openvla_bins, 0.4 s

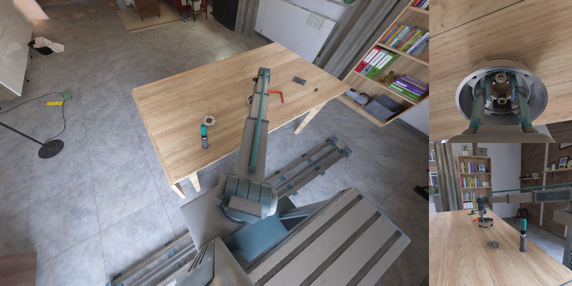R 325 -344 1141, 0 52 86, 96 -23 14, 33. Base. Camera 844, 0 -52 -85

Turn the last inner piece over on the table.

128 120 115 128 128 128 88 128 128 128
